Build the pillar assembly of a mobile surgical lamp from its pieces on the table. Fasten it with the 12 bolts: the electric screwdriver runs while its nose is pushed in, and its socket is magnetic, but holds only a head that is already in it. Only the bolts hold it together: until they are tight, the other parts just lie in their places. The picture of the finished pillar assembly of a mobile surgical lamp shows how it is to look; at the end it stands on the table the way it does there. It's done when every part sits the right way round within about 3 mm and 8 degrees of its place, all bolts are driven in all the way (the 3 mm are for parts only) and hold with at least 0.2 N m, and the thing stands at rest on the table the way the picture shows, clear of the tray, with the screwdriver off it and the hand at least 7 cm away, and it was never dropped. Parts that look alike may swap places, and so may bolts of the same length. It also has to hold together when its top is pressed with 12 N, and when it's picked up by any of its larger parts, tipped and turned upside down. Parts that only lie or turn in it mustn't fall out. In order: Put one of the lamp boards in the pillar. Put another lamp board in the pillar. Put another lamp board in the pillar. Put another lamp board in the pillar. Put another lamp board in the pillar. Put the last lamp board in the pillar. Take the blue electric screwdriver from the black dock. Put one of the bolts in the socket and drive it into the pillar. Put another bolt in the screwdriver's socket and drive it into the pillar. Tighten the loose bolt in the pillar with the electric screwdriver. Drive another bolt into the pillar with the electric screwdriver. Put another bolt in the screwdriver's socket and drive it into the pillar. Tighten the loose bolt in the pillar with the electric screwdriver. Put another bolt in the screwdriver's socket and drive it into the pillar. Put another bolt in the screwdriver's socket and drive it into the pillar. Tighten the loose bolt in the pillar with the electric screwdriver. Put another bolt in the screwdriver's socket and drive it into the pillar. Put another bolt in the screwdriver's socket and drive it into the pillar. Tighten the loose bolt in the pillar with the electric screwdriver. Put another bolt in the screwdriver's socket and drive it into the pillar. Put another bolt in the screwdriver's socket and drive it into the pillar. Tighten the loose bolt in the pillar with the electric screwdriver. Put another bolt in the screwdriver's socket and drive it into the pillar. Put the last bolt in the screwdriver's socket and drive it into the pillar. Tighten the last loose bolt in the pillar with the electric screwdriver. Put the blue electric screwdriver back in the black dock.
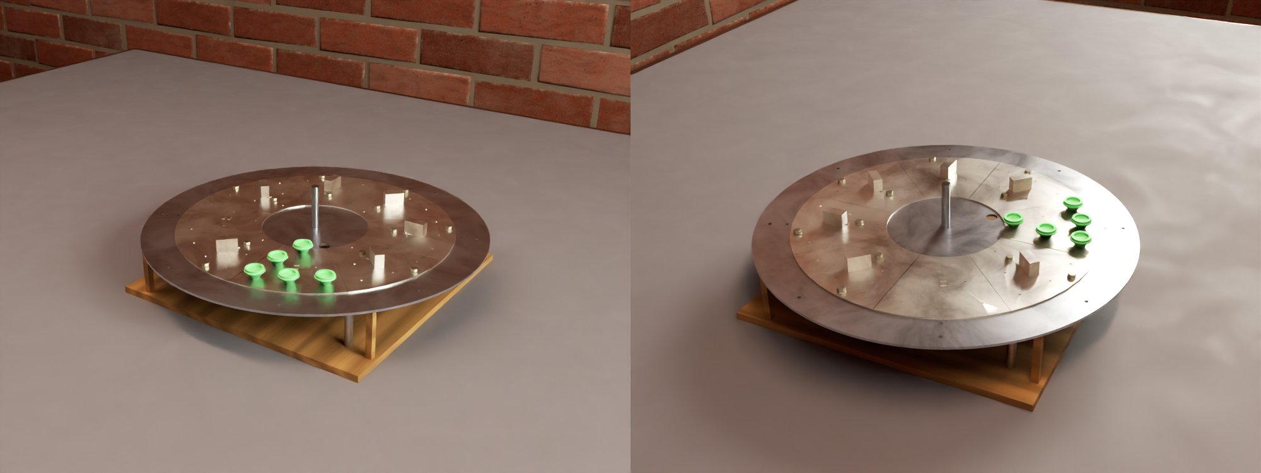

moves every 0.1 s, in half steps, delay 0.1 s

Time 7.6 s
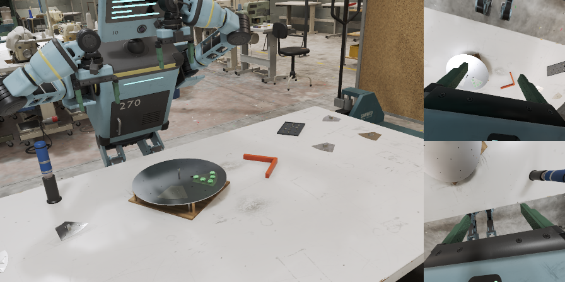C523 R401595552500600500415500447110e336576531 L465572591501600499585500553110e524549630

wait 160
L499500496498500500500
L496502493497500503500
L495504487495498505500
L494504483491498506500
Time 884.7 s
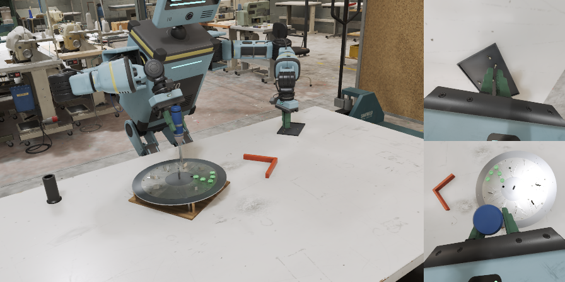C523 R466619550534587463426500433034e370579564 L576660645501600499458501591009e582586720

hold
hold
hold
hold
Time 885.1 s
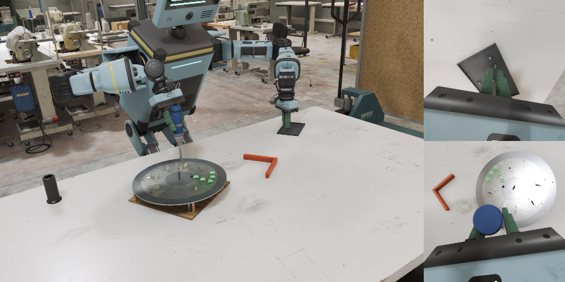C523 R466619550534586462426500433034e371579564 L576660645501600499458501591009e582586720

hold
hold
hold
hold
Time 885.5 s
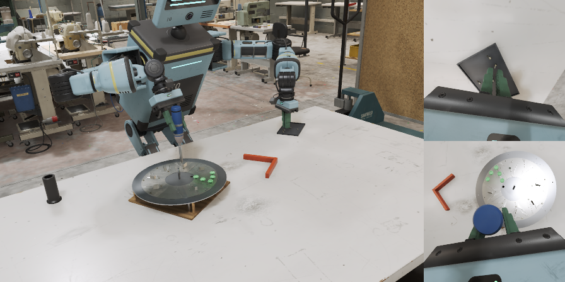C523 R466619550534586462426500433034e371579564 L576660645501600499458501591009e582586720

hold
hold
hold
hold
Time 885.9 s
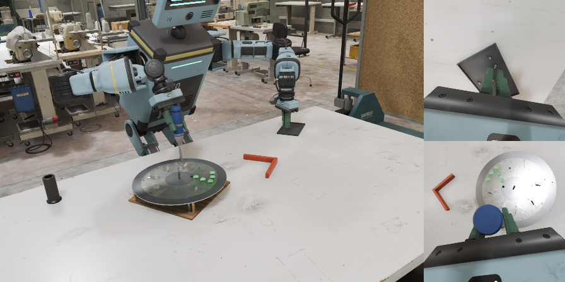C523 R466619550534586462426500433034e371579564 L576660645501600499458501591009e582586720

hold
hold
hold
hold
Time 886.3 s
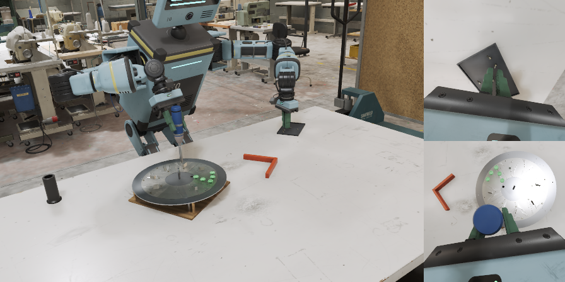C523 R466619550534586462426500433034e371579564 L576660645501600499458501591009e582586720

hold
hold
hold
hold
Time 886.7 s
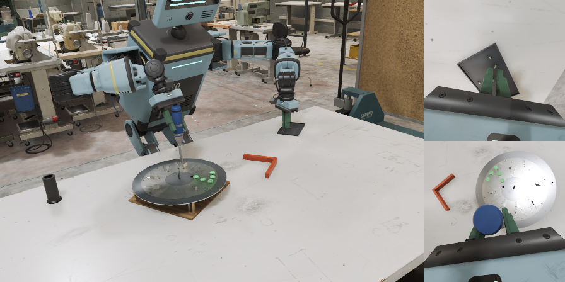C523 R466619550534586462426500433034e371579564 L576660645501600499458501591009e582586720

hold
hold
hold
hold
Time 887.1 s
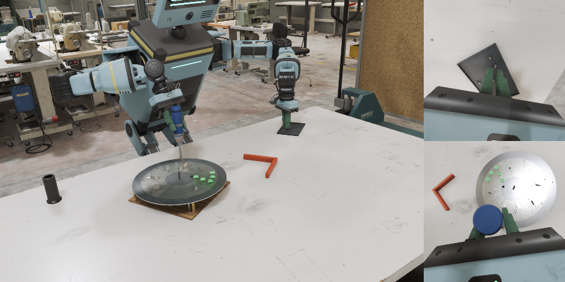C523 R466619550534586462426500433034e371579564 L576660645501600499458501591009e582586720

hold
hold
hold
hold
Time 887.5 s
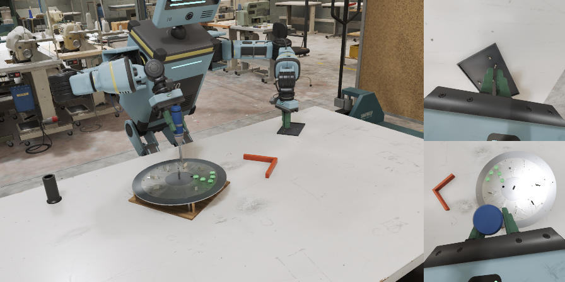C523 R466619550534586462426500433034e371579564 L576660645501600499458501591009e582586720

hold
hold
hold
hold
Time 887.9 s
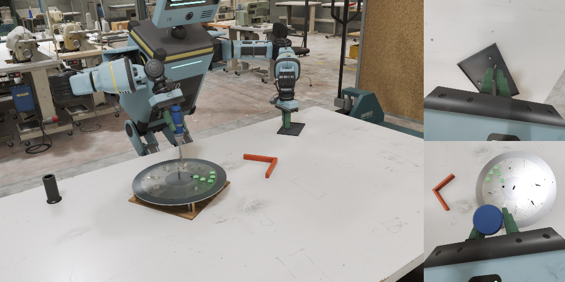C523 R466619550534586462426500433034e371579564 L576660645501600499458501591009e582586720

hold
hold
hold
hold
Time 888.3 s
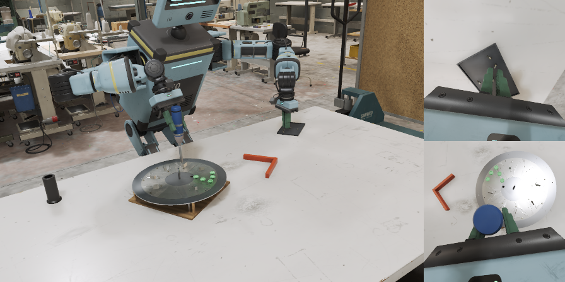C523 R466619550534586462426500433034e371579564 L576660645501600499458501591009e582586720

hold
hold
hold
hold
